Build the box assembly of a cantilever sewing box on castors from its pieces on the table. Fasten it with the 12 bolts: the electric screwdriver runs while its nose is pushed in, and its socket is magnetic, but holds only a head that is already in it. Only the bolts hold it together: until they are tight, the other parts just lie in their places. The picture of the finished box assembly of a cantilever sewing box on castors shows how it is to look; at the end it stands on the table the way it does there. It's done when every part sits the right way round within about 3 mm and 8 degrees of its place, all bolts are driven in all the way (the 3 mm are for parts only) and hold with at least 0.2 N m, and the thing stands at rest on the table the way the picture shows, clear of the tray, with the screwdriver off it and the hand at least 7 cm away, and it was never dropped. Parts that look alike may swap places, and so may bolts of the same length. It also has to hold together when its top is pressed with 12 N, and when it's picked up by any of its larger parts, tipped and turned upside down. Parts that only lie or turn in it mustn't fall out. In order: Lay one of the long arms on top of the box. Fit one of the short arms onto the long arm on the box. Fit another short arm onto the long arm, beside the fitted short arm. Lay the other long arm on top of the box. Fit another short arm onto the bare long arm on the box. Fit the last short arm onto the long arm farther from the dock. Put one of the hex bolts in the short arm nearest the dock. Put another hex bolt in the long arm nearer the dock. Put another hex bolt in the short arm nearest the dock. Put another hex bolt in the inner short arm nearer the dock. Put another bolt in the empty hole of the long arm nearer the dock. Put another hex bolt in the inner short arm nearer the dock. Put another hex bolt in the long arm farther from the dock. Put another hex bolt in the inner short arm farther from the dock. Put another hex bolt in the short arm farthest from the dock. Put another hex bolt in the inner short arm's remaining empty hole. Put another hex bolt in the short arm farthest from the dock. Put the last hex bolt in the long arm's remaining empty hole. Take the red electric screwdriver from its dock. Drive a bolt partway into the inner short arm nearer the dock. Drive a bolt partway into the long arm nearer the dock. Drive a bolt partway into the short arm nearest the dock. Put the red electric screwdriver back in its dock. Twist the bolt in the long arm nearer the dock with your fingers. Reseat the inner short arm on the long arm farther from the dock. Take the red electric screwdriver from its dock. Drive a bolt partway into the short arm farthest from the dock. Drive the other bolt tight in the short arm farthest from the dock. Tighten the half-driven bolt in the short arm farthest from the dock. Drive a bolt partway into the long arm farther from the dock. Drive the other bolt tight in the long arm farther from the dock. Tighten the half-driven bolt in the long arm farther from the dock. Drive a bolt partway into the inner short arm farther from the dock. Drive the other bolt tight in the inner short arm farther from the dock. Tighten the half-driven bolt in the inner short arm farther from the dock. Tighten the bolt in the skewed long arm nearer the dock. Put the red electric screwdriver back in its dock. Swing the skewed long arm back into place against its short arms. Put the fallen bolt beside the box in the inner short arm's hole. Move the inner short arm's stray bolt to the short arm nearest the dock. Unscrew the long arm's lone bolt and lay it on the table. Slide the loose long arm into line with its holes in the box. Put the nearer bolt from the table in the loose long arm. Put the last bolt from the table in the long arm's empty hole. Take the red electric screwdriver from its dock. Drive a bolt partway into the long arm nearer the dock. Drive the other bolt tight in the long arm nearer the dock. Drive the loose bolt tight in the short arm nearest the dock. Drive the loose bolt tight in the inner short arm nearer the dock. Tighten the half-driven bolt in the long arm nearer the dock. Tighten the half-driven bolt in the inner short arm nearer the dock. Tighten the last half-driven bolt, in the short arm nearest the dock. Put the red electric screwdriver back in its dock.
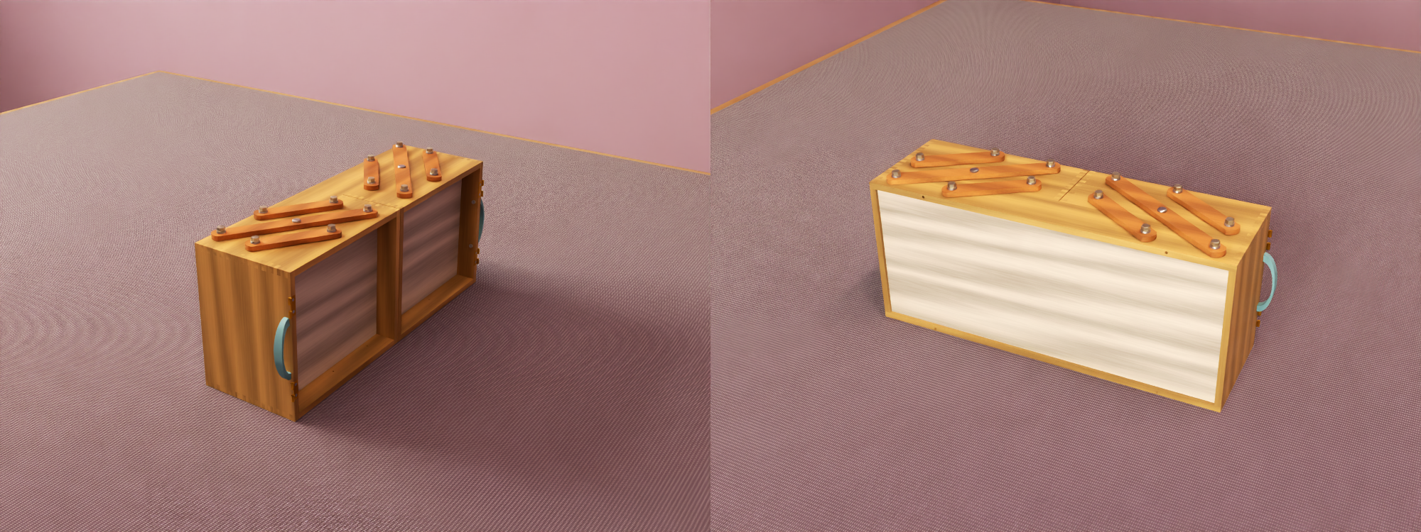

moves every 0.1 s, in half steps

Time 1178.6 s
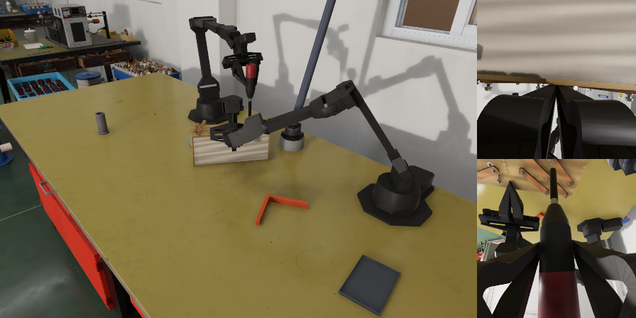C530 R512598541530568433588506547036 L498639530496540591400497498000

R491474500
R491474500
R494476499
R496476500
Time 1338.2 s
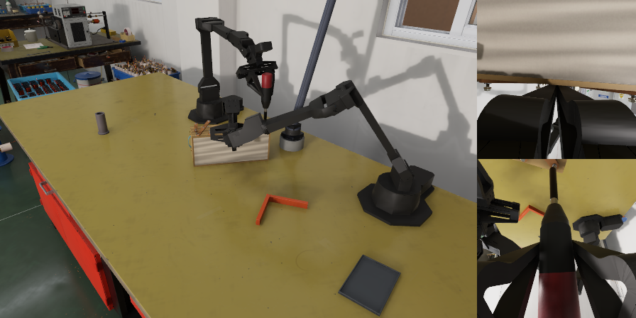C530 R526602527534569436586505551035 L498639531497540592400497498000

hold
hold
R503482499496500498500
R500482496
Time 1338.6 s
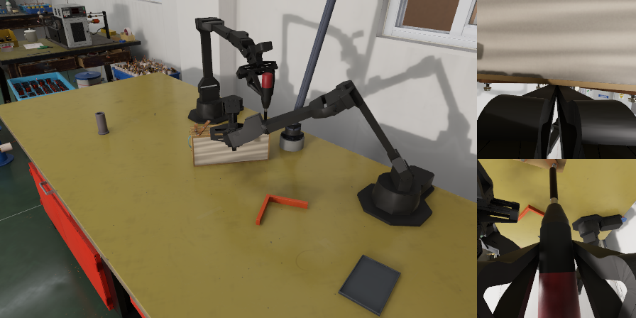C530 R526602527534569436586505551035 L498639531497540592400497498000

R498482495
hold
hold
R498482495
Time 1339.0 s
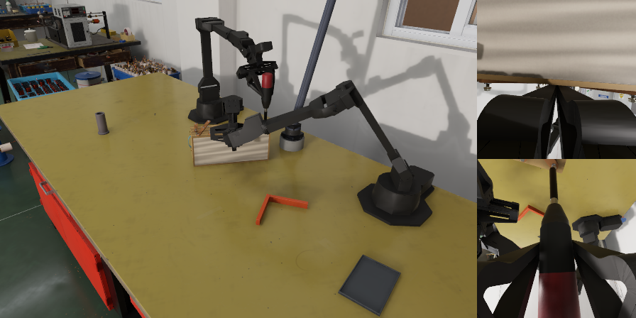C530 R526602527534569436586505551035 L498639531497540592400497498000

hold
hold
hold
hold
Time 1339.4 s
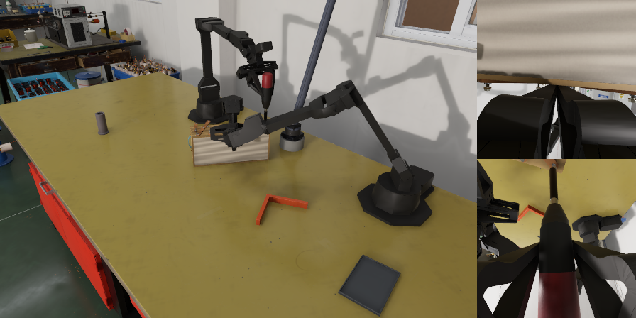C530 R526602527534569436586505551035 L498639531497540592400497498000

hold
hold
hold
hold
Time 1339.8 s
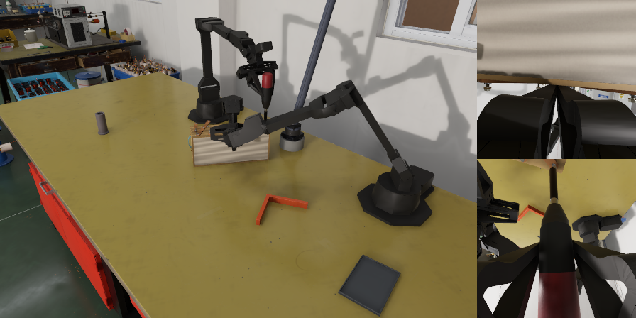C530 R526602527534569436586505551035 L498639531497540592400497498000

hold
hold
R497480497
R496476498495502498500
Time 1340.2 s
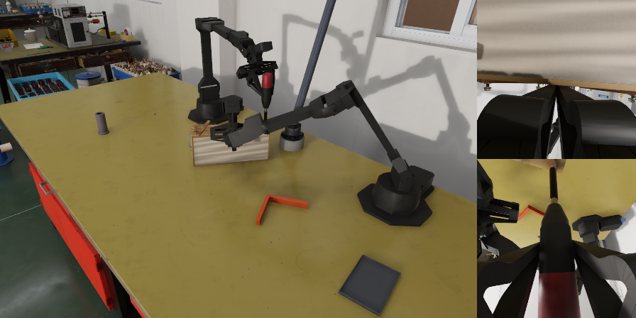C530 R526602527534569436586505551035 L498639531497540592400497498000

R495474502
R497472503493500497500
R500474504
R498478499495500498500
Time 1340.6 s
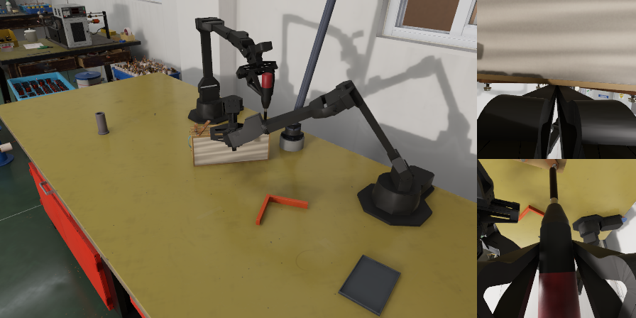C530 R526602527534569436586505551035 L498639531497540592400497498000

R498480495
hold
R497478497
R499474502495500496500
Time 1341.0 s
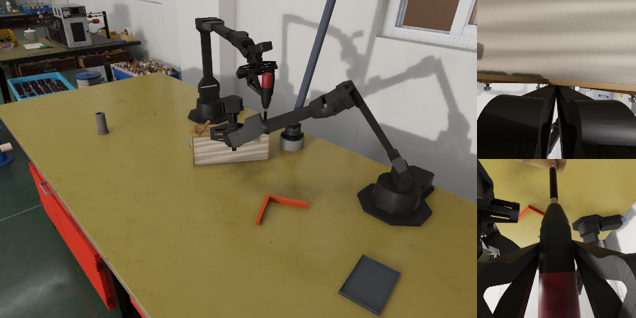C530 R526602527534569436586506551035 L498639531497540592400497498000

R501472507
R503472508494498495500
hold
R505472502493498497500
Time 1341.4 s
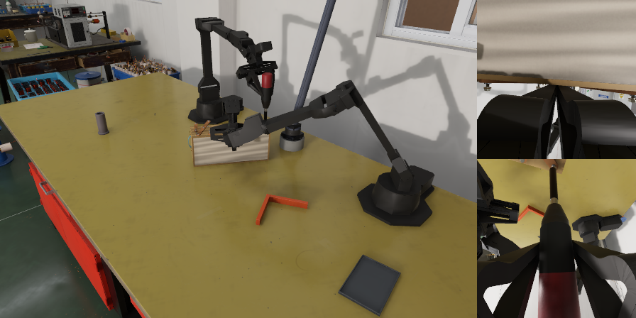C530 R526602527534569436586505551035 L498639531497540592400497498000

R507472499
R508472497
R507472494
R501472492495500498500
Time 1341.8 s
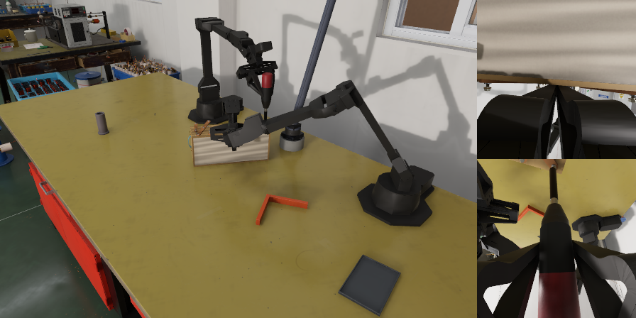C530 R526602527534569436586505551035 L498639531497540592400497498000

R498472490
R498472490493502497500
R495472491493502497500
R494472495
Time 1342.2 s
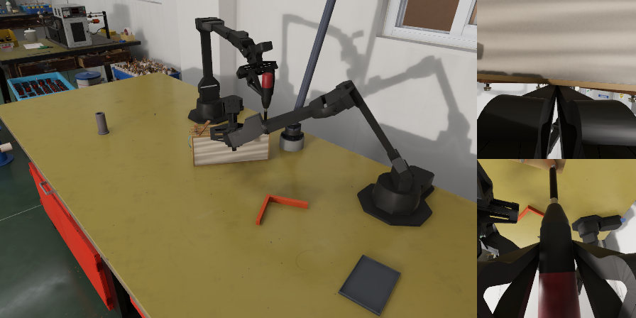C530 R526602527534569436586505552035 L498639531497540592400497498000

R494470499
R498472504493500497500
R501474503
R504478502
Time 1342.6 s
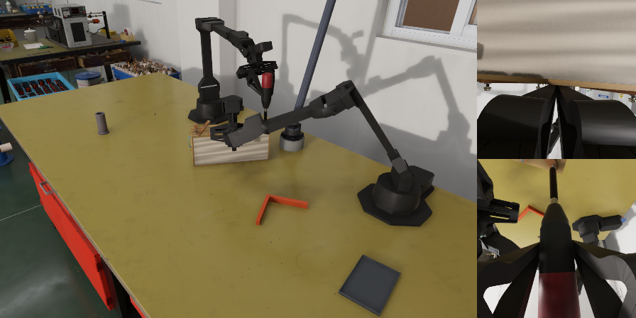C530 R526602527534569436586506551035 L498639531497540592400497498000

R504480500495500496500
R506480501
hold
hold
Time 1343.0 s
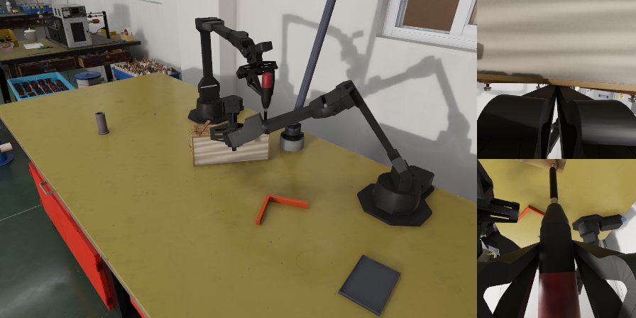C530 R526602527534569436586506551035 L498639531497540592400497498000

hold
hold
hold
hold
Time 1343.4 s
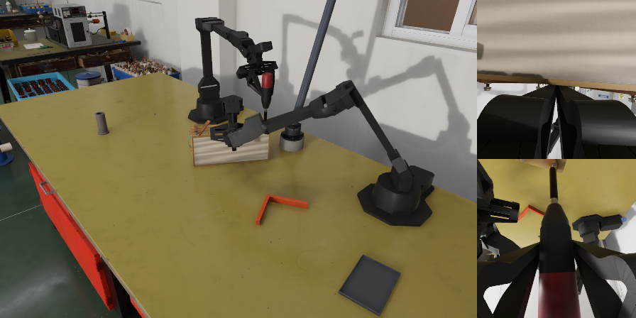C530 R526602527534569436586506551035 L498639531497540592400497498000

hold
R505476504
R503470508493498497500
R502470510
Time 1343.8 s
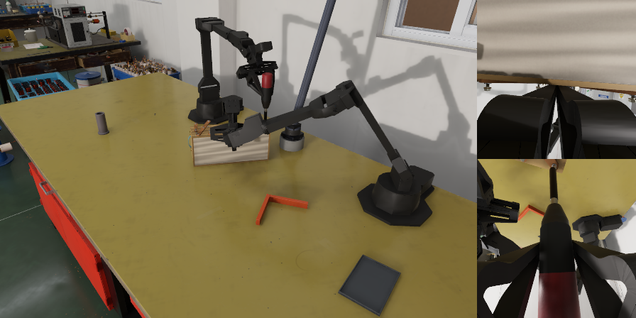C530 R526602527534569436586505551035 L498639531497540592400497498000

R501470512
hold
hold
R504474506
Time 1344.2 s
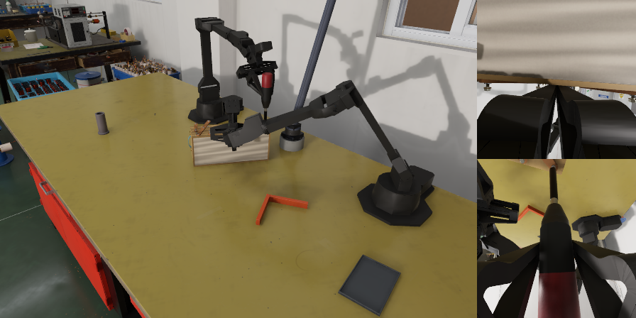C530 R526602528534568436586505552035 L498639531497540592400497498000

R505478502495498498500
R506480501
hold
hold
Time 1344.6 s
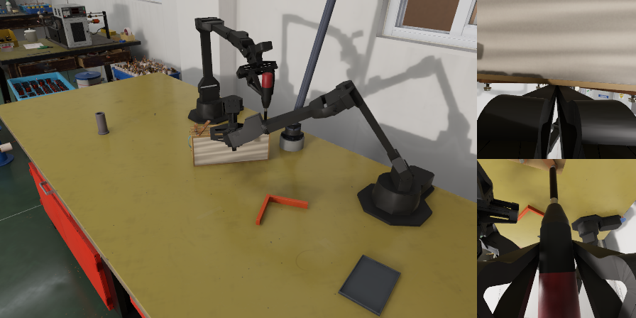C530 R526602528534568436585506552035 L498639531497540592400497498000

hold
R502478496495500498500
R498478495
R495478491495502498500
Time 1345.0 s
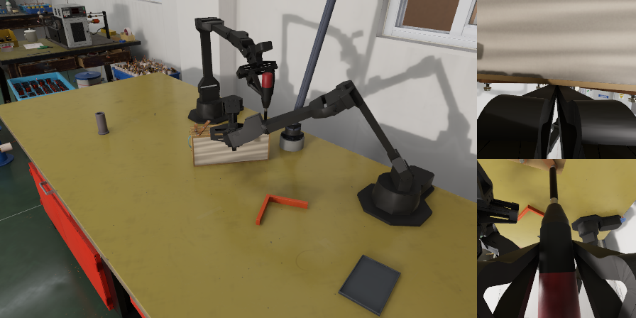C530 R526602528534568436585506552035 L498639531497540592400497498000

hold
hold
hold
R498478495
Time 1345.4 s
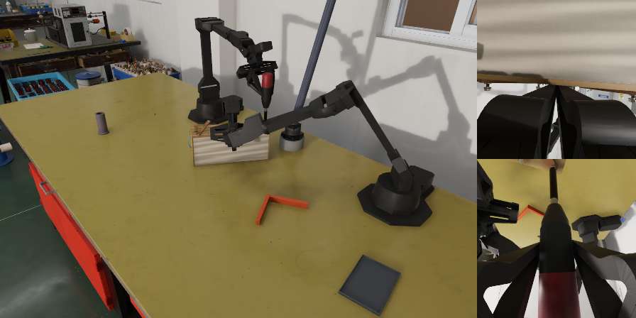C530 R526602528534568436585506552035 L498639531497540592400497498000

R502480496495500498500
R503480497
R504480500
hold
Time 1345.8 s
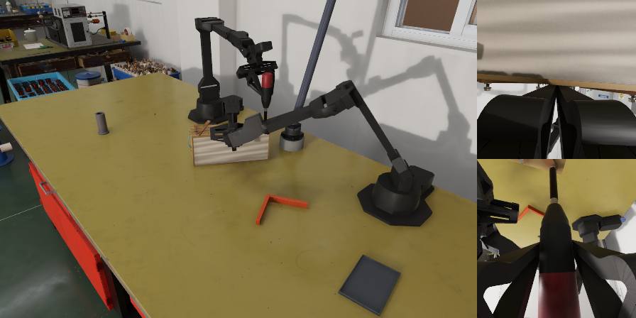C530 R526602528534568436586506551035 L498639531497540592400497498000

R503480499
hold
hold
hold
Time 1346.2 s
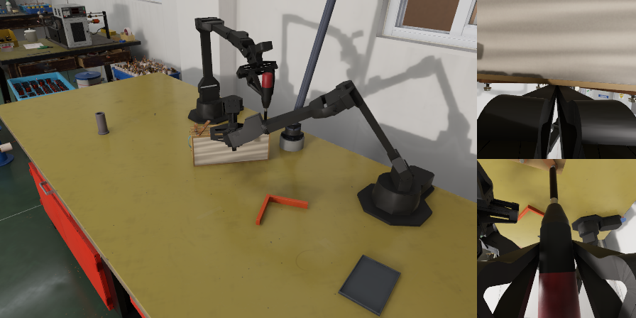C530 R526602528534568436586506552035 L498639531497540592400497498000

hold
hold
hold
hold
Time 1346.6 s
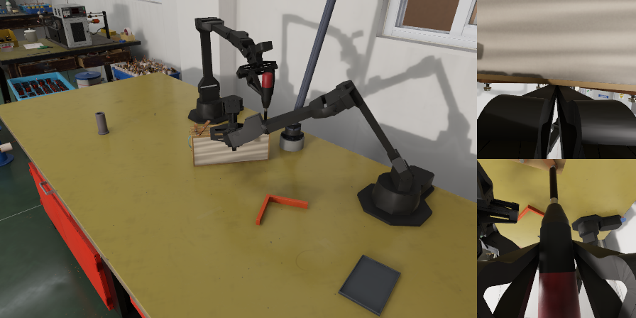C530 R526602528534568436586506552035 L498639531497540592400497498000

hold
hold
hold
R501478498
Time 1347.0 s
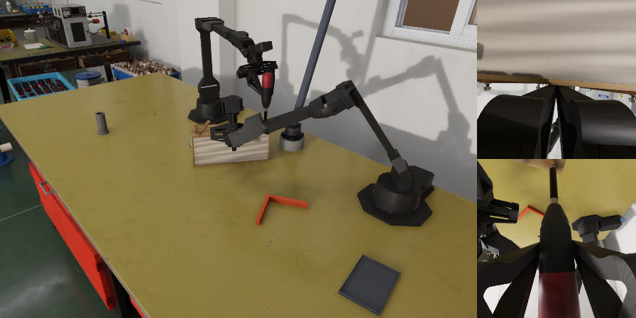C530 R526602528534568436586506552035 L498639531497540592400497498000

R496476500
R494474499493502497500
R494474493
R495476491
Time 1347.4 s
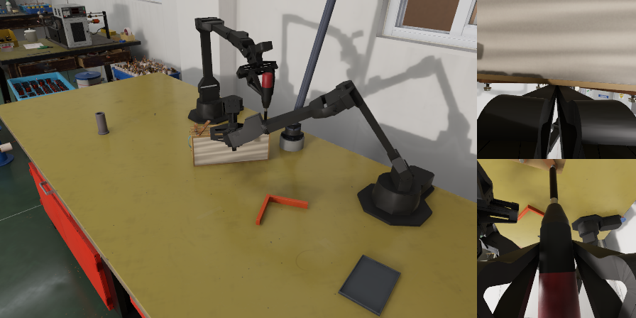C530 R526602528534568435586506551035 L498639531497540592400497498000

R495480491495502498500
R494482493
hold
R495480496
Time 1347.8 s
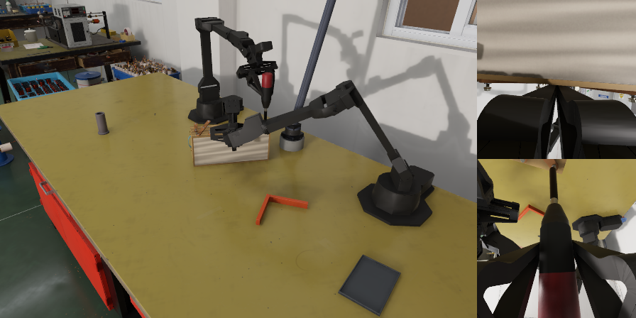C530 R526602528534568435586506551035 L498639531497540592400497498000

R497478501495500496500
R499474506
hold
R502474505
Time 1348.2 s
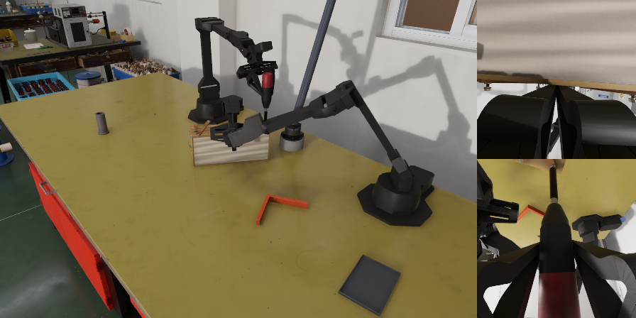C530 R526602528534568435586506551035 L498639531497540592400497498000

R504474502
R507474499
R507474499495498498500
R506474496
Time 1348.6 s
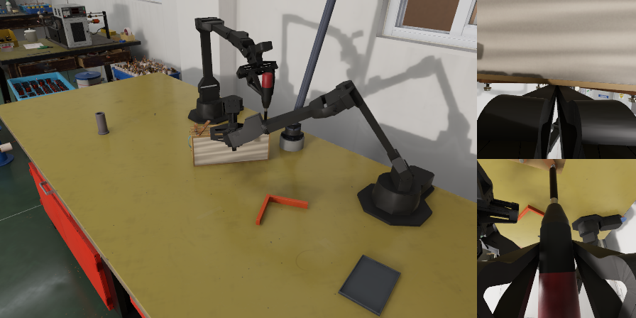C530 R526602528534568435586506551035 L498639531497540592400497498000

R501476492493500497500
R498476490
R496476489
R495476491495502498500
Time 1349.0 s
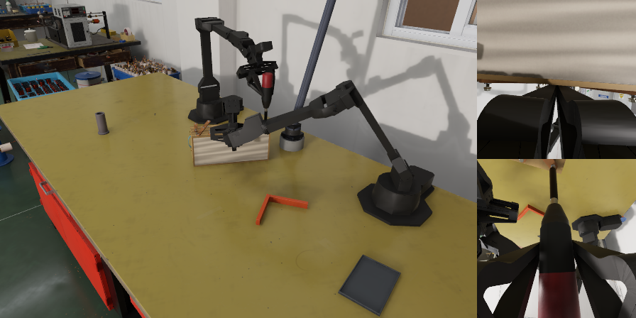C530 R526602528534568435586506552035 L498639531497540592400497498000

R491476496
R492476499
R497476503495500498500
R498476504
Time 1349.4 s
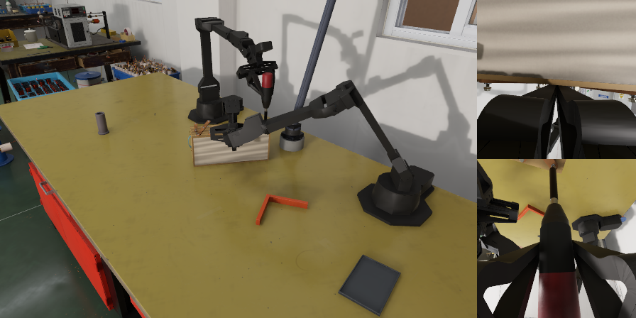C530 R526602528534568435586506551035 L498639531497540592400497498000

R502480501
R503482499496500498500
hold
hold
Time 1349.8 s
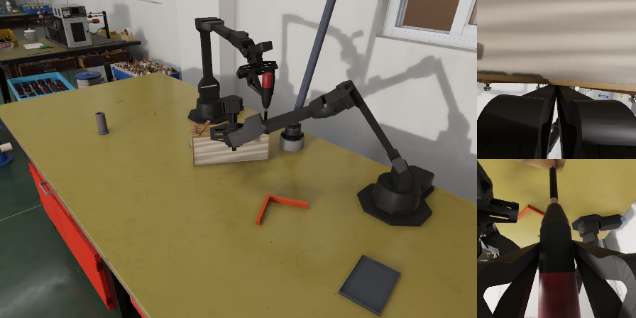C530 R526602528534568435586506551035 L498639531497540592400497498000

hold
hold
hold
hold
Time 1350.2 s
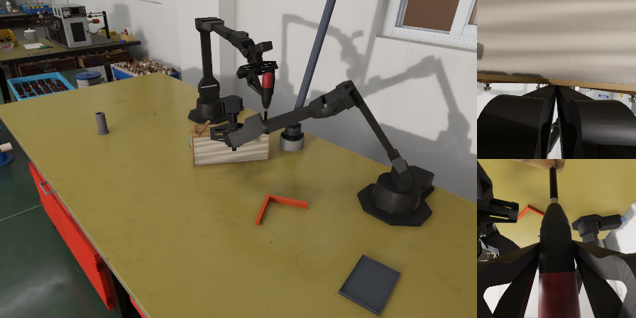C530 R526602528534568435586506551035 L498639531497540592400497498000

hold
R501482498
R496480498495500498500
R491476500495502498500
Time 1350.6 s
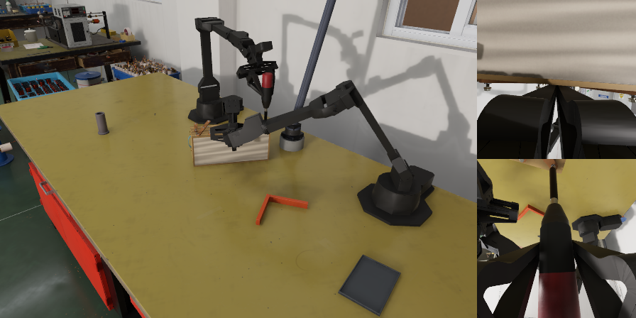C530 R526602528534568435586506551035 L498639531497540592400497498000

hold
hold
R492478499
R492480494
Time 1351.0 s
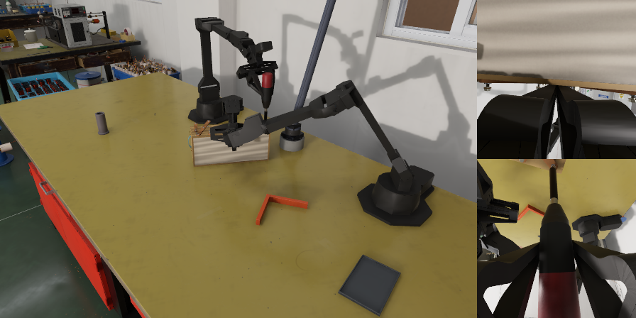C530 R526602528534568435586506551035 L498639531497540592400497498000

R492482494
hold
hold
R494482495
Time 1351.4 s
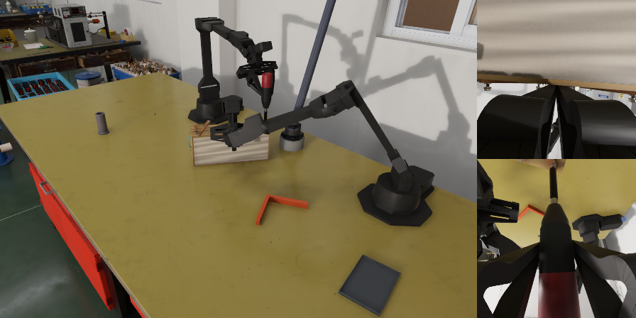C530 R526602527534568435586506551035 L498639531497540592400497498000

R498482499
R502482501495500498500
R504482502
R505482502496498498500
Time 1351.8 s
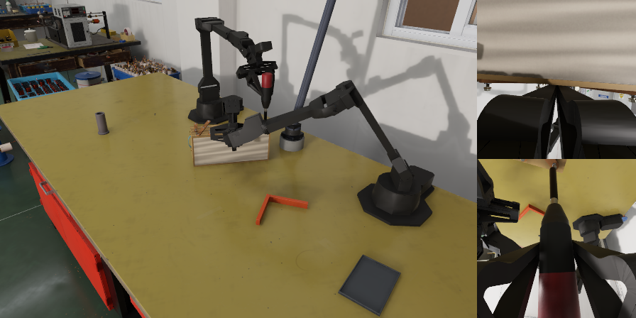C530 R526602527534568435586506551035 L498639531497540592400497498000

hold
hold
R502482501
R499482497496500498500
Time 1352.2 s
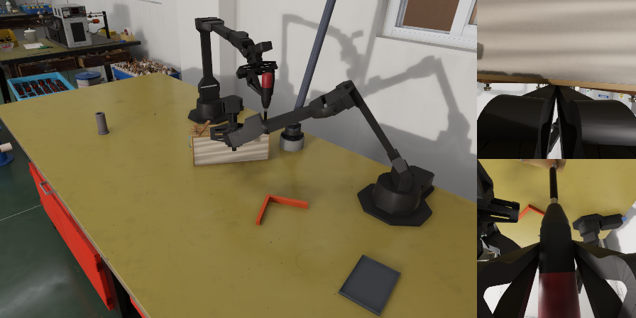C530 R526602527534568435586506551035 L498639531497540592400497498000

R497482497
hold
hold
R496482498
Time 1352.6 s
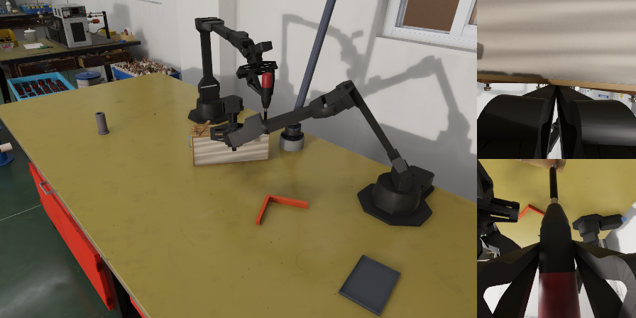C530 R526602527534568435586506551035 L498639531497540592400497498000

hold
hold
hold
hold
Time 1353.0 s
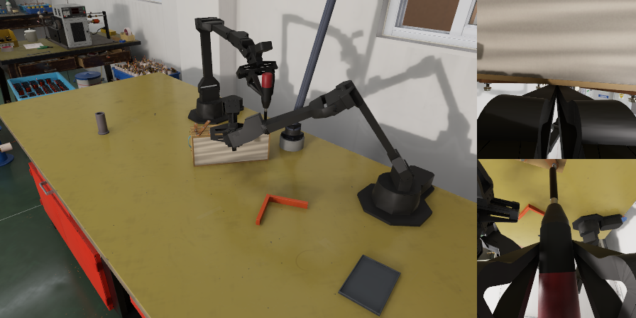C530 R526602527534568435586506551035 L498639531497540592400497498000

hold
hold
hold
hold
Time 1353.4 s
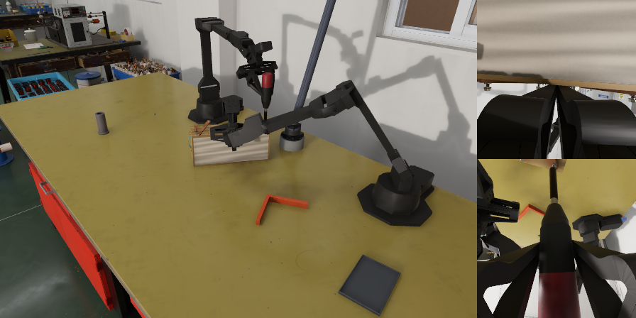C530 R526602527534568435586506551035 L498639531497540592400497498000

hold
hold
R497478497
R501468494494500495500
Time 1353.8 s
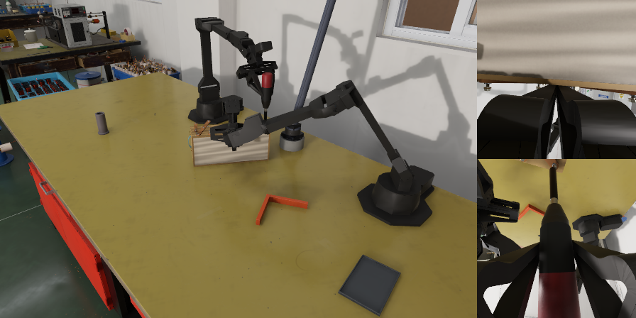C530 R526602527534568435586506551035 L498639531497540592400497498000

R504458491
R507450490
R509444491493500497500
R510446491493498497500
